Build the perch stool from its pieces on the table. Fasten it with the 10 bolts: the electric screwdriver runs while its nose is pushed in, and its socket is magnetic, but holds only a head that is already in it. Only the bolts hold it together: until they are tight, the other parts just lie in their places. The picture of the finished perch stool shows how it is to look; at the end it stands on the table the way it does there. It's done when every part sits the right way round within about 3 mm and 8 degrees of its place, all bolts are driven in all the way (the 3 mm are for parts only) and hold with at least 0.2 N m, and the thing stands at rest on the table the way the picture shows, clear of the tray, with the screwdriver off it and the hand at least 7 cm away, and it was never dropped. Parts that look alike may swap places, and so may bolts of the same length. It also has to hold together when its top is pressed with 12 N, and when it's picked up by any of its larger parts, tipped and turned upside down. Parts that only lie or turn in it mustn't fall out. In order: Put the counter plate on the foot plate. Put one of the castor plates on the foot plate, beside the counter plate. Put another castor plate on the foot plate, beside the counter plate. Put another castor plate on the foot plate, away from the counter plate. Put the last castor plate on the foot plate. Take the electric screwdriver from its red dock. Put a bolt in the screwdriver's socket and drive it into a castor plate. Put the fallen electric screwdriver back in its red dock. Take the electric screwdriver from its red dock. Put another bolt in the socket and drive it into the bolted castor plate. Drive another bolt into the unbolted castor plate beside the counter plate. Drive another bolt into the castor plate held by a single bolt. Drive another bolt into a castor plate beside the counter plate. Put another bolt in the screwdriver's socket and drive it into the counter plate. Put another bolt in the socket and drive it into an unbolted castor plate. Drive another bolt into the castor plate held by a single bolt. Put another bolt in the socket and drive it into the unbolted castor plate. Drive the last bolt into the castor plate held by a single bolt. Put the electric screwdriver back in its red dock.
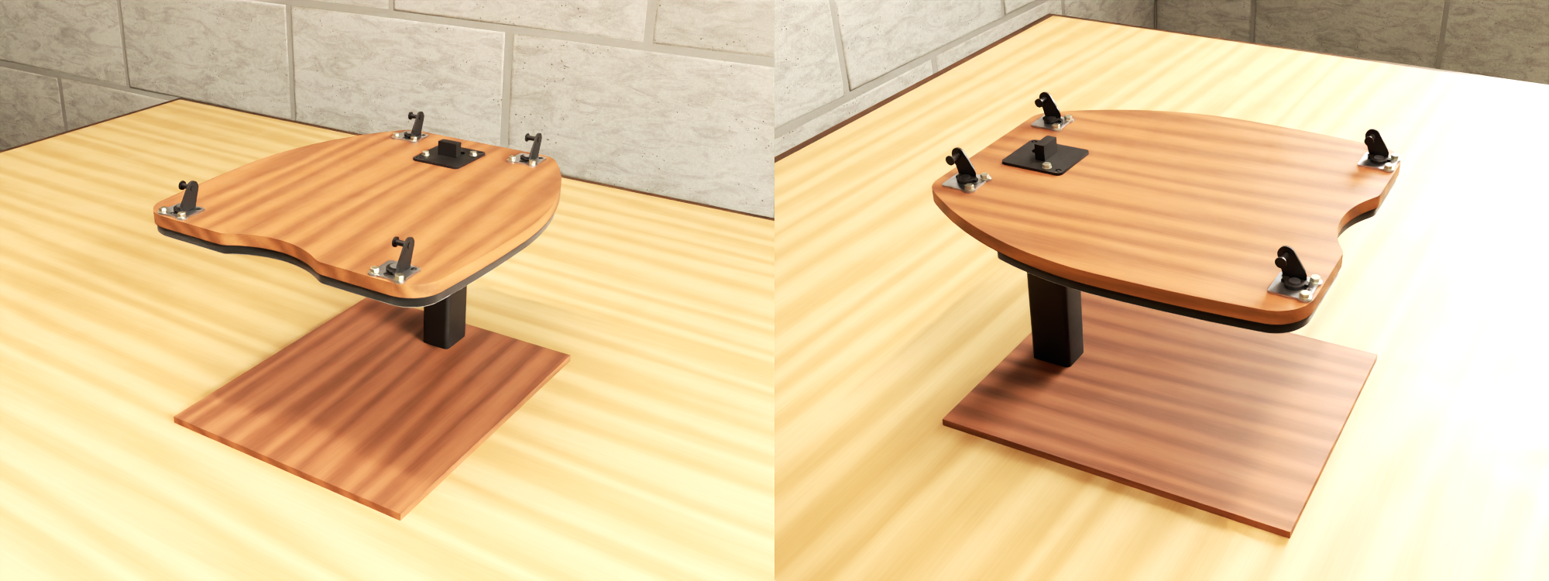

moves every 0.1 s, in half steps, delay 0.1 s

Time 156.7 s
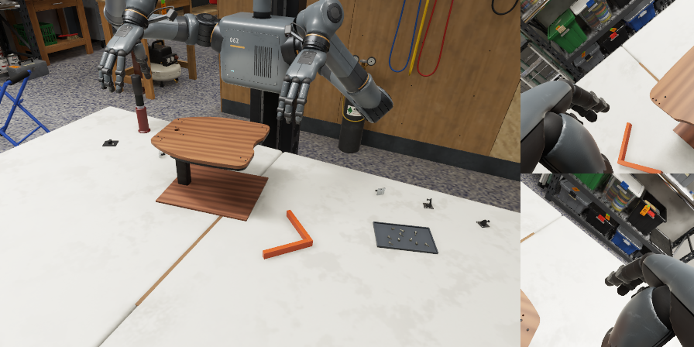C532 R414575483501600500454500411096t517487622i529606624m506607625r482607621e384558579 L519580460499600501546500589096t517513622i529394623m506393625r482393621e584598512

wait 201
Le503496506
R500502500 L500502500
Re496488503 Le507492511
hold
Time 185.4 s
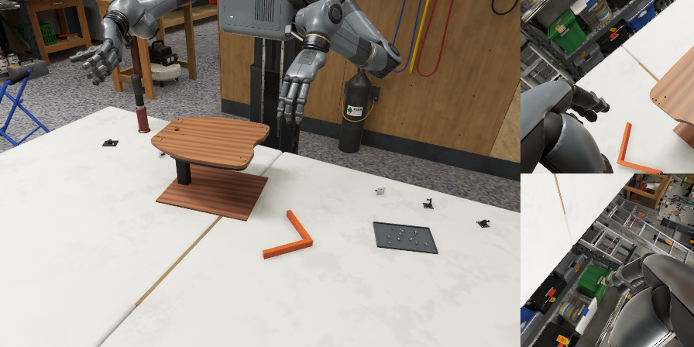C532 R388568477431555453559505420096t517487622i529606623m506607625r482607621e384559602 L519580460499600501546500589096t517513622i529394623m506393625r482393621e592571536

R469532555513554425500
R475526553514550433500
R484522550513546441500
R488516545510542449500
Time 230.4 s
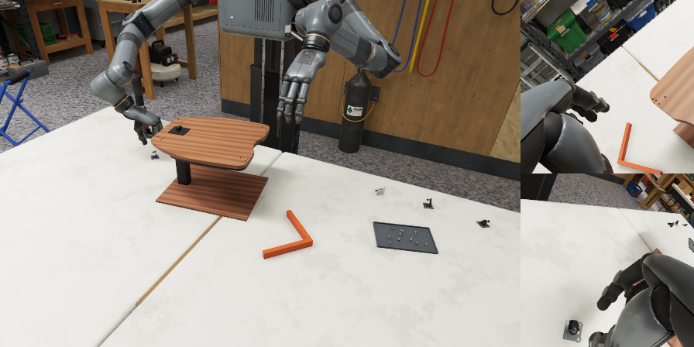C532 R408641525500600500600500505013t517526623i525567625m506544575r487540567e387565602 L519580460499600501546500589096t517513622i529394623m506393625r482393621e592571535

R500500500502498500500
hold
hold
R500500500
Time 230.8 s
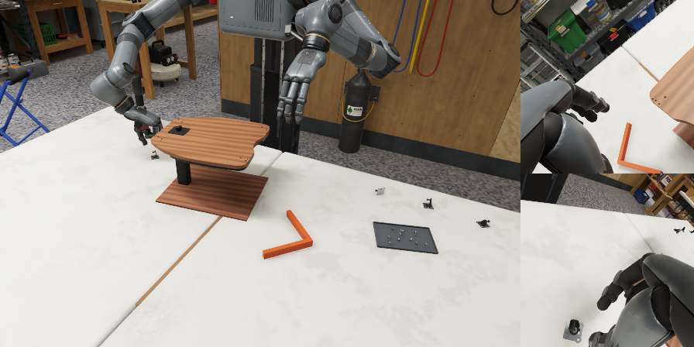C532 R408641525500600501600500508013t517526623i525567625m506544575r487540567e387565601 L519580460499600501546500589096t517513622i529394623m506393625r482393621e592571535

hold
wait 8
R499510506
R499522512
R500530514
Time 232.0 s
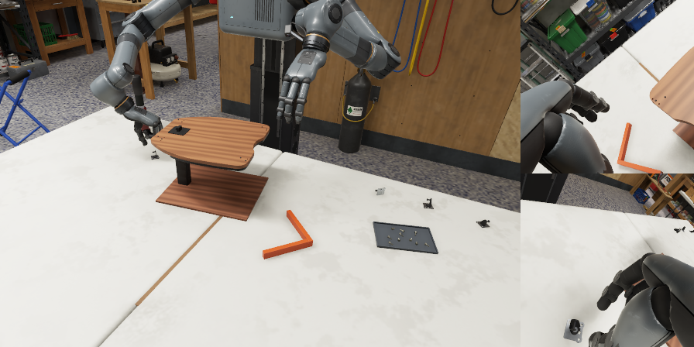C532 R408642526499600501600500508013t517526623i525567625m506544575r487540567e388565602 L519580460499600501546500589096t517513622i529394623m506393625r482393621e592571535

R500532514
R501528510
R500522504
R500514500
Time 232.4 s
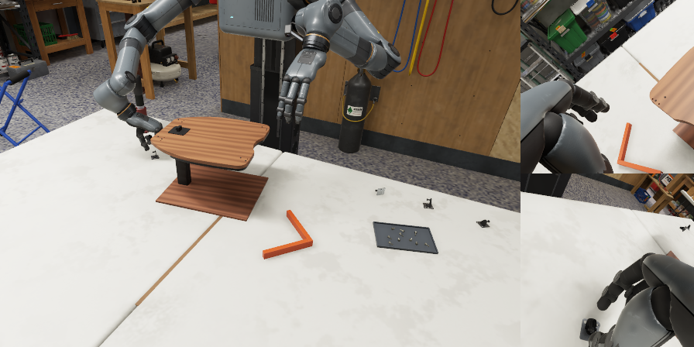C532 R408649528500600501600500508013t517526623i525567625m506544575r487540567e389568603 L518580460499600501546500589096t517513622i529394623m506393625r482393621e592571535

R500510498
R500506498
R500504500
R500504502
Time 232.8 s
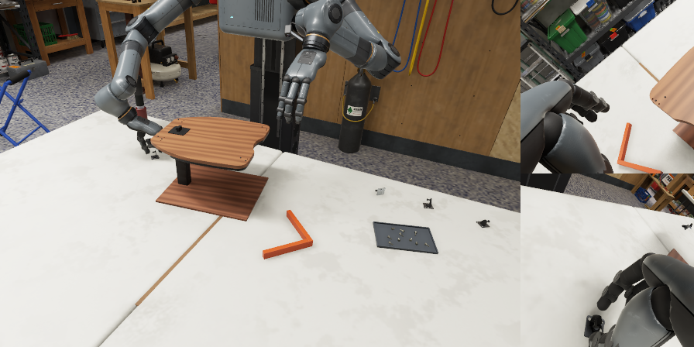C532 R408651528500600501600500508013t517526623i525567625m506544575r487540567e390568602 L519580460499600501546500589096t517513622i529394623m506393625r482393621e592571535

R500504502
hold
R500502500
hold
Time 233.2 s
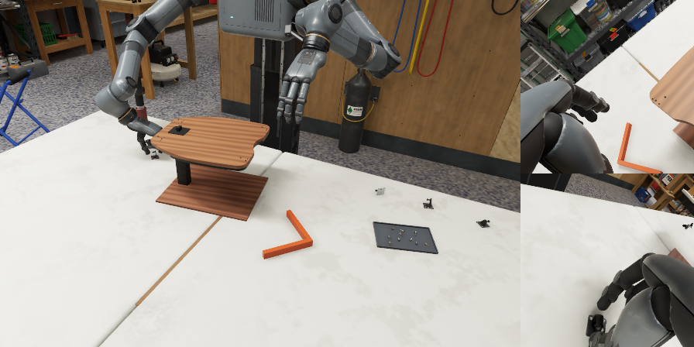C532 R408651528500600501600500508013t517526623i525567625m506544575r487540567e390569602 L519580460499600501546500589096t517513622i529394623m506393625r482393621e592571535

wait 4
Rt500505500i500496500
hold
Ri500496500
Rt500503500i500496500
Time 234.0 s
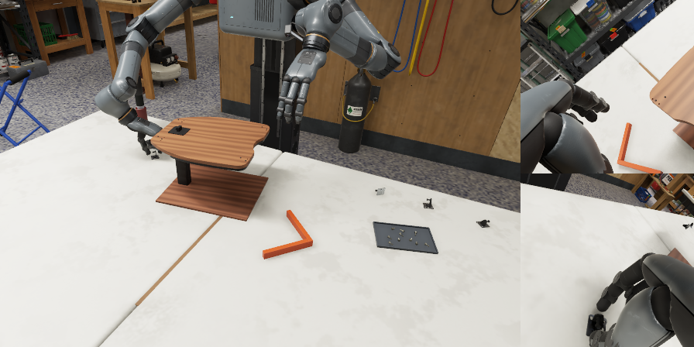C532 R408652528500600501600500508008t517529623i525564625m506544575r487540567e390569602 L519580460499600501546500589096t517513622i529394623m506393625r482393621e592571535

Rt500503500i500496500
Rt500503500i500496500
Rt500503500i500496500
Rt500503500i500496500
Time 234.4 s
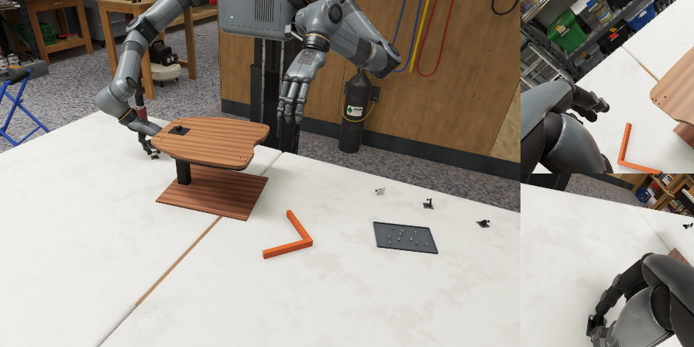C532 R408652528500600501600500508003t517533623i525560625m506544575r487540567e390569602 L519580460499600501546500589096t517513622i529394623m506393625r482393621e592571535

Rt500503500i500495500
Rt500501500i500498500
Rt501505499i500495498m500500498r500500498
Rt501506498i500494497m500500497r500500497
Rt501508498i500492497
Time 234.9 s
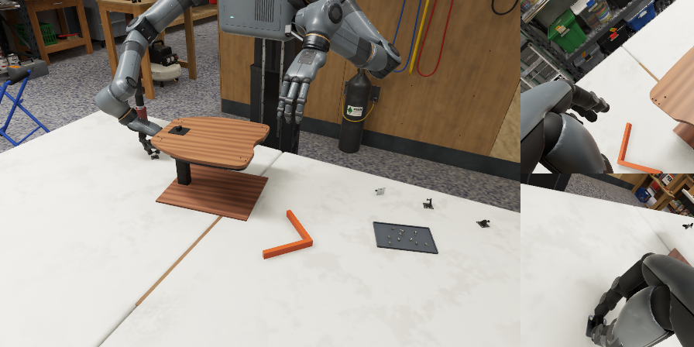C532 R408652528500600501600500508000t517534624i524557625m506544574r487540566e390569602 L519580460499600501546500589096t517513622i529394623m506393625r482393621e592571535

Rm500500497r500500497
Rm500500497r500500497
Rm500500497
Rm500500497r500500497
